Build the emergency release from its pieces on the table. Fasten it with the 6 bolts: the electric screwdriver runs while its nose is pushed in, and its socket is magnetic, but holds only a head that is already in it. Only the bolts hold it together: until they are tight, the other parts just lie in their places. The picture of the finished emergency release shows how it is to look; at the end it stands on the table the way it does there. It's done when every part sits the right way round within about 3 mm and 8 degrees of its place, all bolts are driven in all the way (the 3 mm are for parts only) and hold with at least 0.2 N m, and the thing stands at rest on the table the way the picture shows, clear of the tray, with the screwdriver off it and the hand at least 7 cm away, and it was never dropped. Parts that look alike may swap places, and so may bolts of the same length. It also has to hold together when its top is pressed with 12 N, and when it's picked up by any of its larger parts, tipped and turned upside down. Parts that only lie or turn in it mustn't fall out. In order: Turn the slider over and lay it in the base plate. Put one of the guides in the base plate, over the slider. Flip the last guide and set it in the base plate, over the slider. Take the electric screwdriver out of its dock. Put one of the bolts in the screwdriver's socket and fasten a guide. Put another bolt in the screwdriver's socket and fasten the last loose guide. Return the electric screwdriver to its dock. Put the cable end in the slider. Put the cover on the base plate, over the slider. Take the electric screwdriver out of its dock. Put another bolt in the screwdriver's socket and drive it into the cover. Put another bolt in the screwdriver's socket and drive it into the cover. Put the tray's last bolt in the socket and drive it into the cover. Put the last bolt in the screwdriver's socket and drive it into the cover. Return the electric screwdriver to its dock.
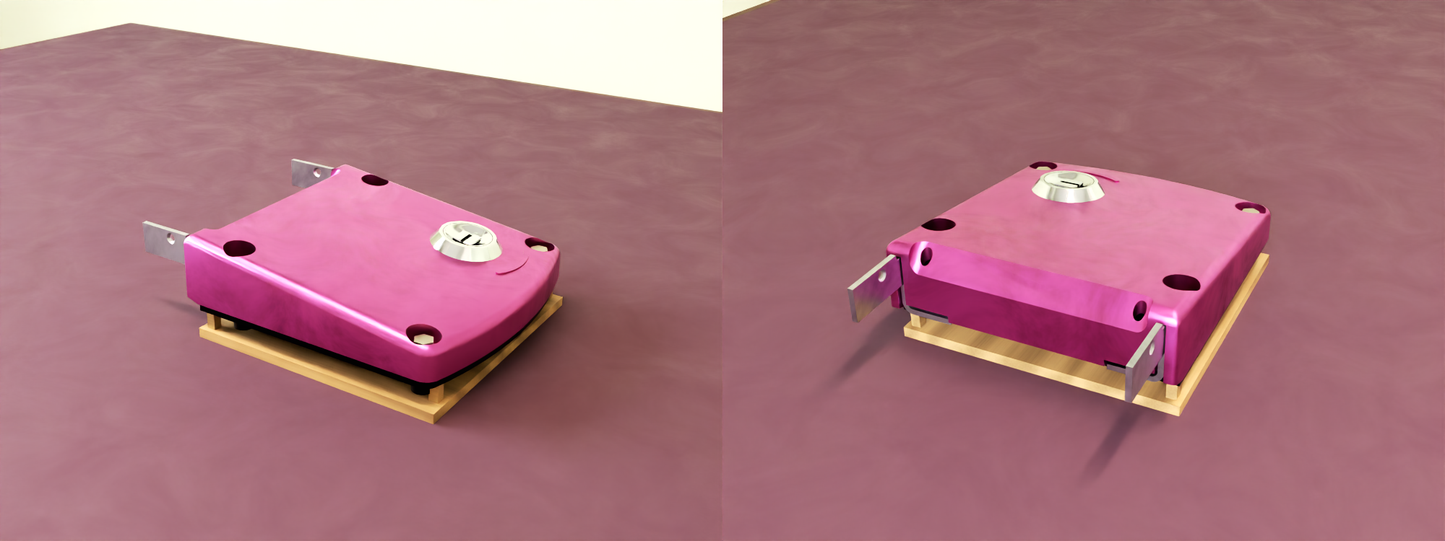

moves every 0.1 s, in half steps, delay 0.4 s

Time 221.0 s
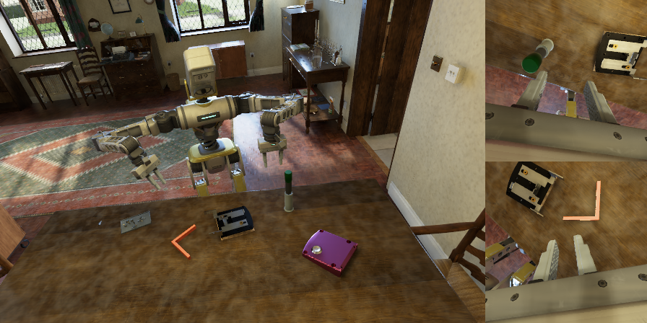C535 R394679475540591486448510415024e318646528 L518674488500600500402500483055e549634551

L502522501
hold
hold
hold
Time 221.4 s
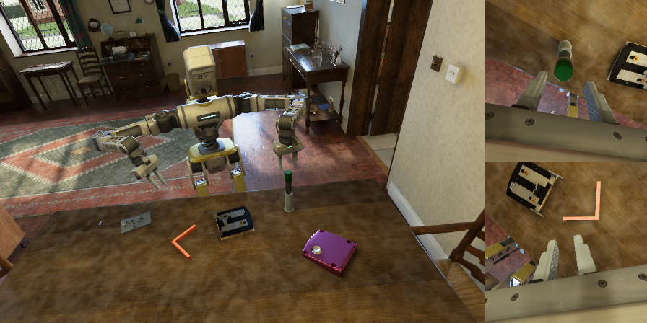C535 R394679475540591486448510415024e318646528 L532683494500600500404500471055e556638561

hold
hold
hold
hold
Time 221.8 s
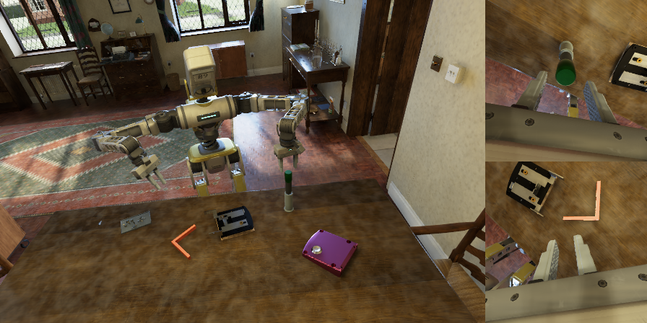C535 R394679475540591486448510415024e318646528 L532685494500600500404500471055e556638561

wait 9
L500502500
L499512502498498499500
L498528506
L499548504498500499500
L499564502
L500570500
L501566496
L501554496
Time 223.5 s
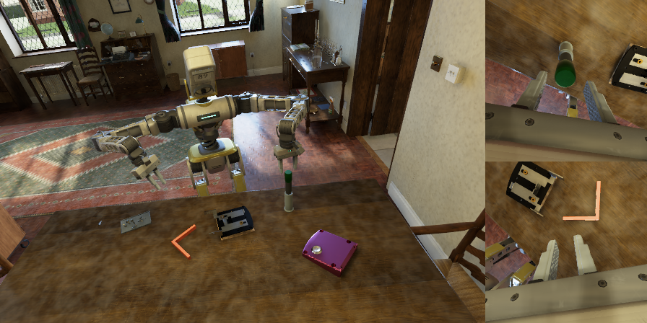C535 R394679475540591486448510415024e318646528 L532689494501600499405500470055e557641562

L501538498
L500518500
L500506500
hold
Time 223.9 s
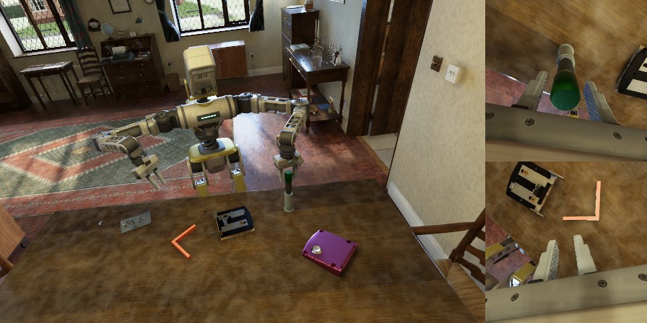C535 R394679475540591486448510415024e318646528 L532703494501600499404500470055e557646562

hold
L500500500500500500460
L500500500500500500460
L500500500500500500462
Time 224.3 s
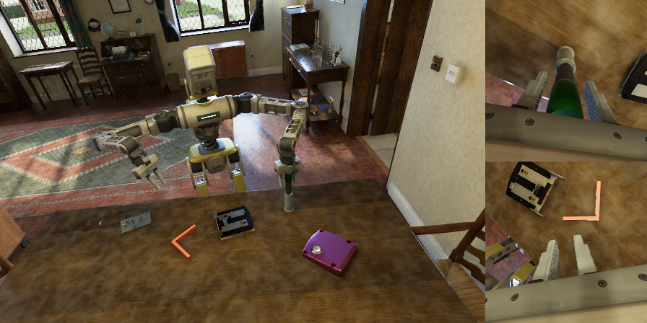C535 R394679475540591486448510415024e318646528 L532707494501600499404500470055e557647562

hold
hold
hold
hold
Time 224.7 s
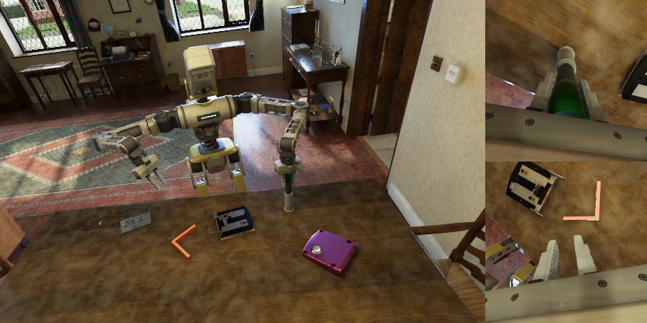C535 R394679475540591486448510415024e318646528 L532707494501600499404501470035e557647562

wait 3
L498490499
L500476500
L502454501
L504434499
L503418499
L503408499502500501500
L502408501
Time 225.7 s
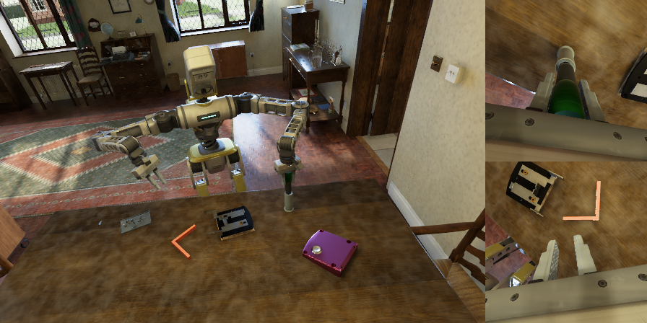C535 R394679475540591486448510415024e318646528 L532705494501600499404500471035e557647562

L503418499
L500438500e494468494
L497456501
L497474501
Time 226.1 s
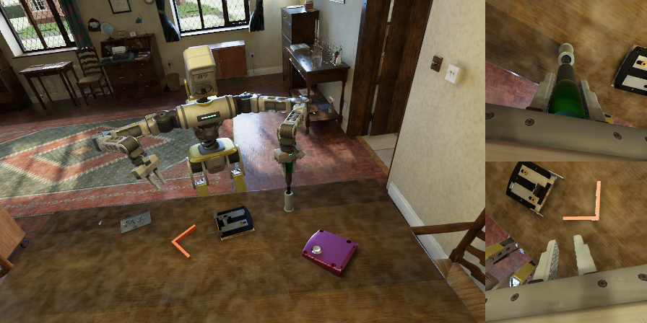C535 R394679475540591486448510415024e318646528 L532689494500600499404500471035e556641562

hold
hold
hold
hold
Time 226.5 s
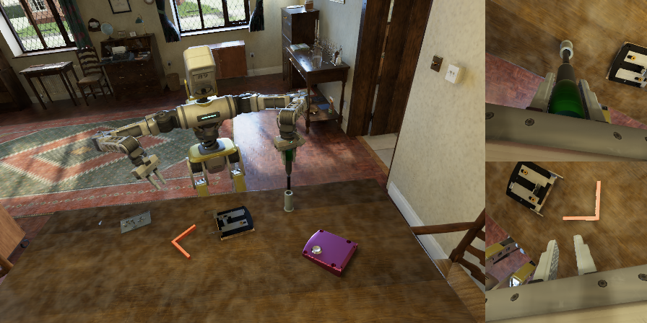C535 R394679475540591486448510415024e318646528 L532675494500600500404500471035e555634561

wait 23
R495506503500504500511
R484516504503508503500
R472528508505516504500
R460540515508524507500
R449550522510530509500
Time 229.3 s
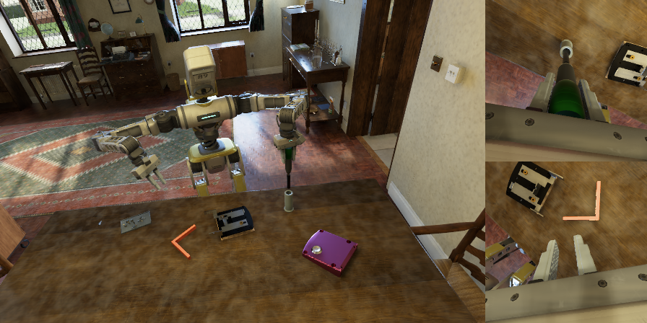C535 R394679475540591486447510416024e318646529 L532674494500600500404500471035e555634561

R441558522512534510500
R439564523512536510500
R436566524512536510500
R437564527512534510500
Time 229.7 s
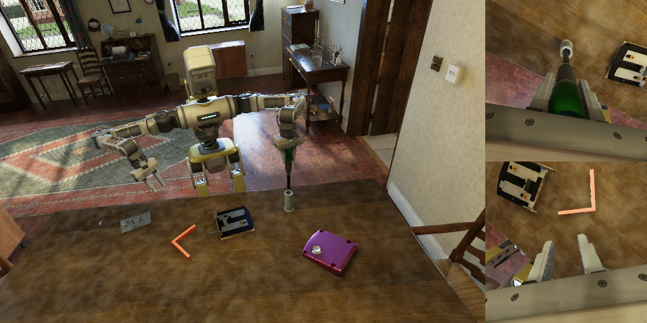C535 R388685477535592485438511422035e316645533 L532674494500600500404500471035e555634561

R439562527512534510500
R441562528512536510500
R441560528513536512500e497496518
R442558526513536512500
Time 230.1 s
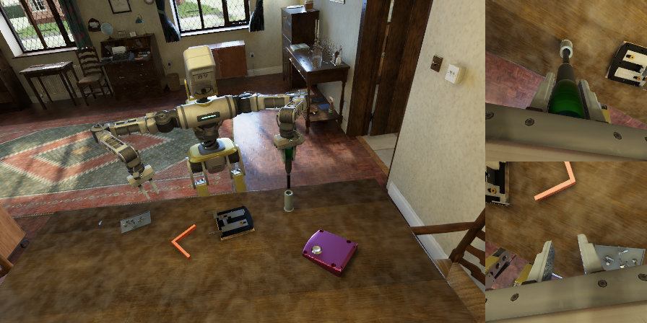C535 R373700483523596486417512445035e312640545 L532674494500600500404500471035e555634561

R442558524512534510500 L500496500
R442558524512534510500
R443560528512536510500
R450562526510532509500
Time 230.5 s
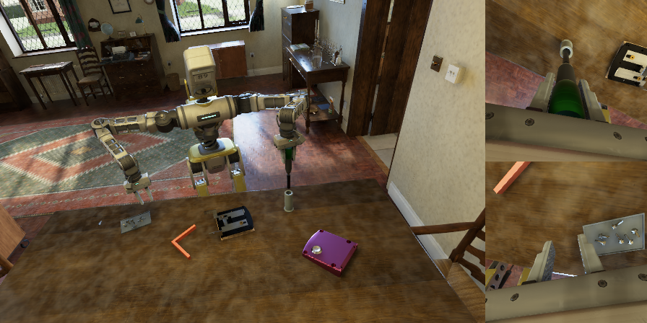C535 R362712488514599490406509467035e311638548 L532674494500600500404500471035e555635561

R460564521508524509500
R475560513505514506500
R490552505
R498536499
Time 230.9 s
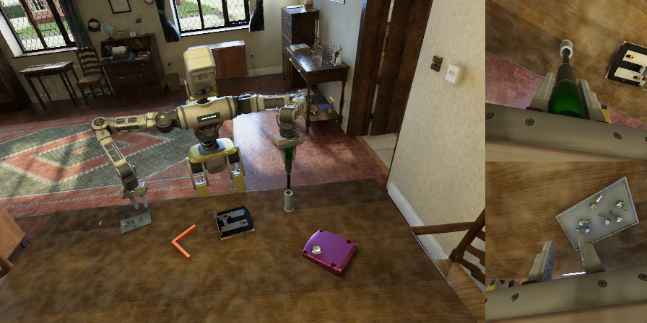C535 R350725494504600496400504493035e311637549 L532674494500600500404500471035e555635561

R501516498500500500500
hold
hold
hold
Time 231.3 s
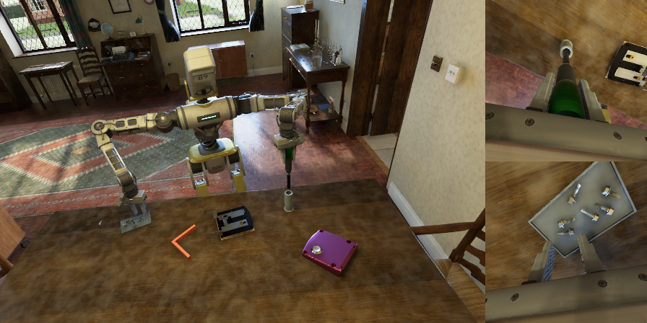C535 R344739497500600500400500505035e312641545 L532674494500600500404500471035e555635561

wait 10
R500506500
R499518497
R499526496
R499524496
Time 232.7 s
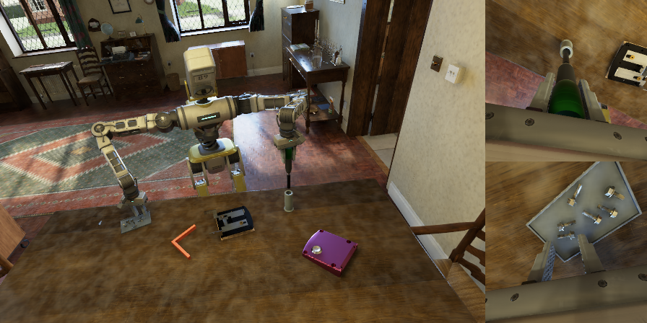C535 R344740496500600500400500505035e312641544 L532674494500600500404500471035e555635561

R501518498
R500514500
R500510500
hold
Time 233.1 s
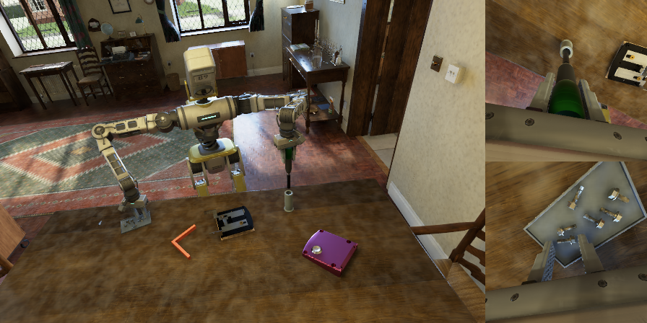C535 R344744496500600500400500505035e312643543 L532674494500600500404500471035e555635561

hold
hold
hold
R500500500500500500495
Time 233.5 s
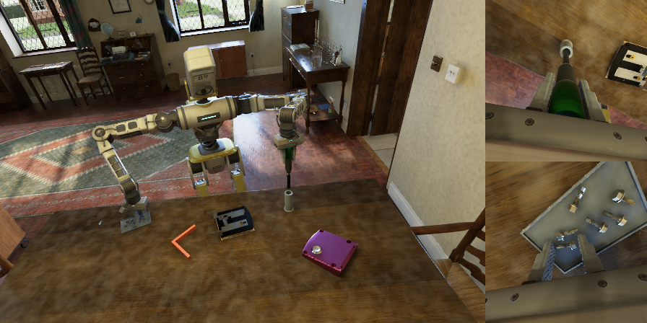C535 R344746496500600500400500505035e313645541 L532674494500600500404500471035e555635561

hold
R500500500500500500495
hold
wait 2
R500500500500500500495
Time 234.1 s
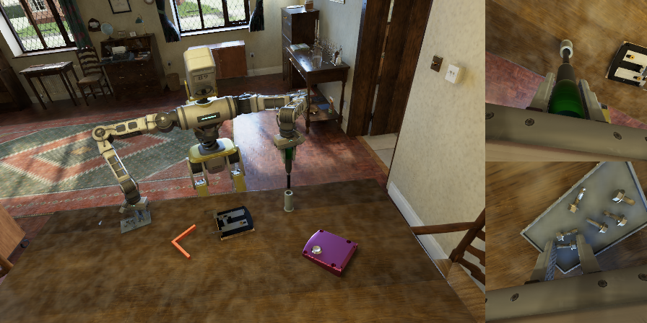C535 R344746496500600500400500505030e313645541 L532674494500600500404500471035e555635561

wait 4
R500498500
R497488501
R497480503
R495486511
R493496515
R495506511
R498512506
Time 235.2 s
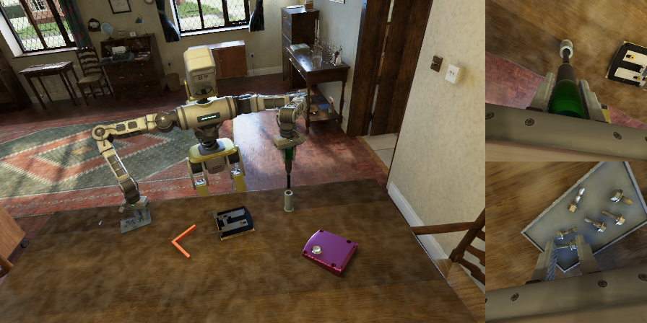C535 R344745496500600500400500505029e313644542 L532674494500600500404500471035e555635561

R499516502
R500514500
R500508500
hold
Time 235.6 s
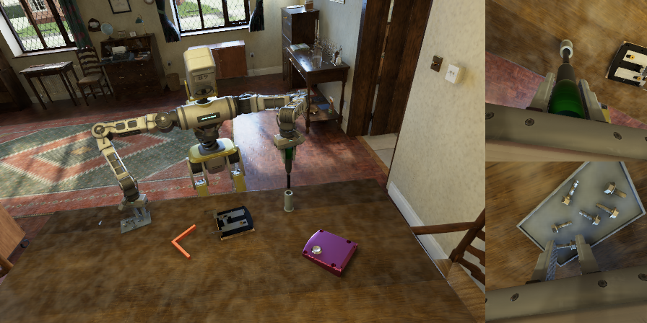C535 R343744498500600500400500505029e312642543 L532674494500600500404500471035e555635561

hold
hold
R500502500500500500514
R500502500500500500506
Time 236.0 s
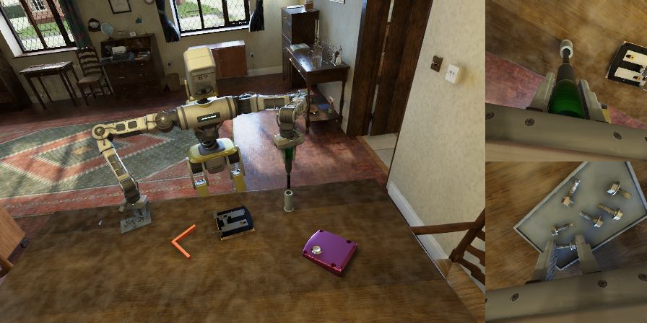C535 R343746498500600500400500505029e312643542 L532674494500600500404500471035e555635561

hold
hold
hold
hold
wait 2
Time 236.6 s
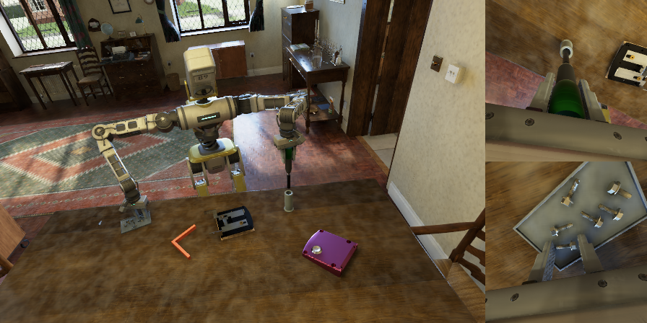C535 R343747498500600500400500505035e312643542 L532674494500600500404500471035e555635561

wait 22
R500498500
R500484500
R500472500500498500478
R499470497500488500500
R499476496500476500500
R497484495500468500500
R497490495500462500500
R497494495500460500500
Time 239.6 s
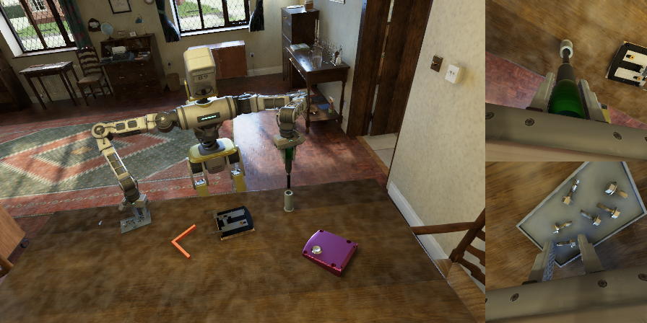C535 R343744498500600500400500505031e312642544 L532674494500600500404500471035e555635561

R497494495500462500500
R497492495500462500500
R497492495500462500500
R497492495500462500500
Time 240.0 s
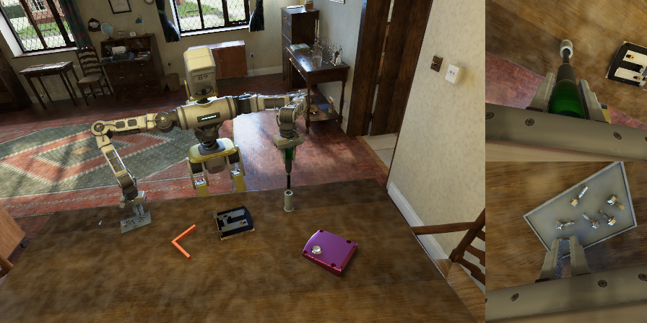C535 R343740497500600500402500479013e312640545 L532674494500600500404500471035e555635561

R497492495500462500500
R497494495500460500500
R497494495500460500500
R497492495500462500500
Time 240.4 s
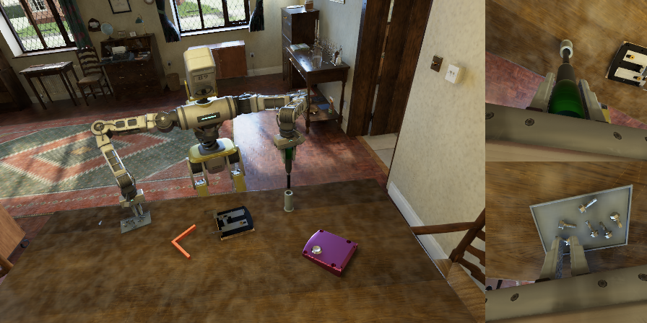C535 R342738496500600500411500455013e312640545 L532674494500600500404500471035e555635561

R497492495500462500500
R499492496500462500500
R499492496502462501500
R500492494502462501500
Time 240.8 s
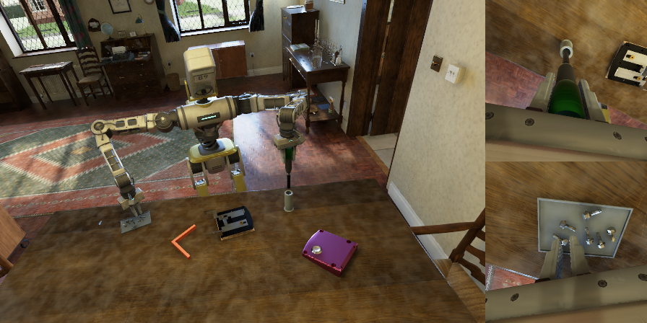C535 R341736495500600500430500428013e312639545 L532674494500600500404500471035e555635561

R500492494500462500500
R499494496500462500500
R499494496500460500500
R500494494500460500500
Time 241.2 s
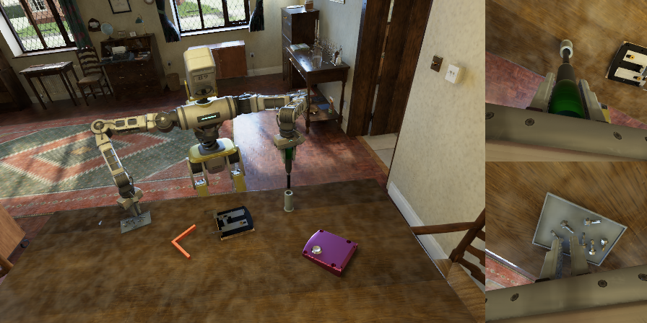C535 R341735494500600500453500411013e312639545 L532674494500600500404500471035e555635561

R500496494500464500500
R497512495500472500500
R497530497500480500500
R498540499
